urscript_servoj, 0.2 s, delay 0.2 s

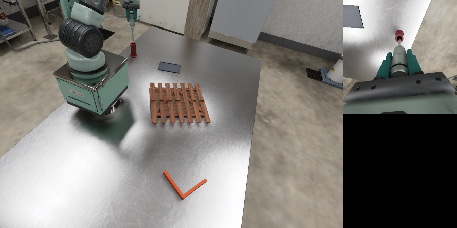R joints -80 38 27 95 -21 51 -3, -78 481 252, 0 2 -100, -89 -46 -1, 33. Camera 527 -560 773, -16 64 -75, 92 37 12
servoj([-1.4018, 0.6641, 0.4628, 1.6562, -0.3637, 0.8945, -0.0445])
rq_move(164)

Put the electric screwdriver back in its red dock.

servoj([-1.4090, 0.6918, 0.4495, 1.6710, -0.3801, 0.8533, -0.0328])
rq_move(192)
